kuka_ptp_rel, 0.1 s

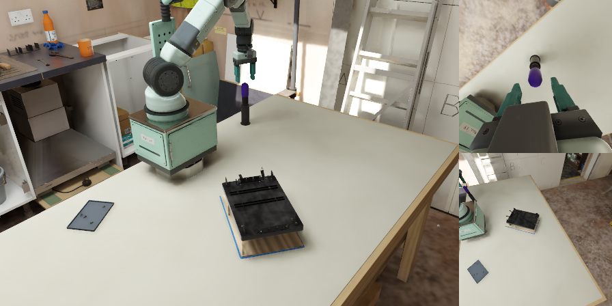R joints -69 41 36 101 -30 49 -35, -42 461 226, 0 0 -100, 43 90 0, 62. Camera 1074 -875 838, -59 64 -50, 75 66 -3

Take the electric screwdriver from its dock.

PTP_REL {A1 -0.21, A2 0.39, A3 -0.31, A4 0.24, A5 -0.34, A6 -0.60, A7 0.30}
